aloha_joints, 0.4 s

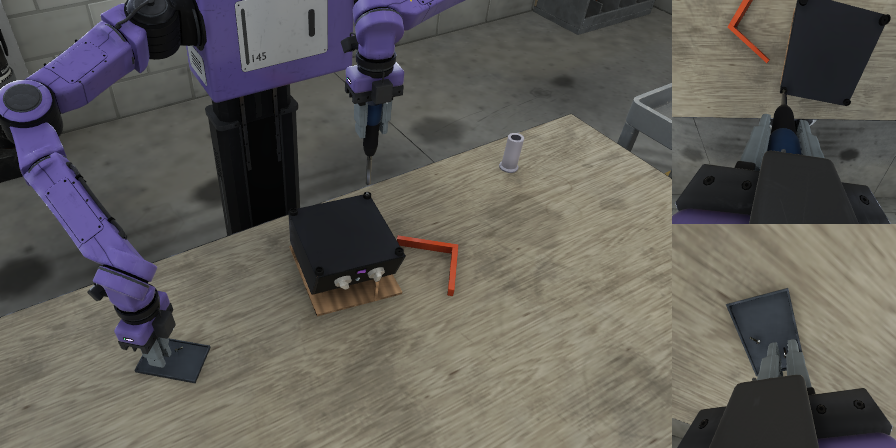R joints 69 67 88 82 -72 -77 -10, 513 -439 35, 4 4 -100, 73 -68 0, 12. L joints 116 33 78 116 -39 -99 101, 392 56 288, 0 0 -100, -15 -99 0, 34. Torso joints 766. Base. Camera 1193 -460 919, -64 35 -68, 48 88 1
[2.022, 0.573, 1.355, 2.030, -0.680, -1.733, 1.768, 0.36, 1.213, 1.178, 1.529, 1.434, -1.254, -1.339, -0.183, 0.13, 0.766, 0.000, 0.000, 0.000]

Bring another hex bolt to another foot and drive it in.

[2.024, 0.572, 1.356, 2.028, -0.677, -1.735, 1.768, 0.00, 1.206, 1.170, 1.524, 1.421, -1.258, -1.324, -0.192, 0.13, 0.766, 0.000, 0.000, 0.000]
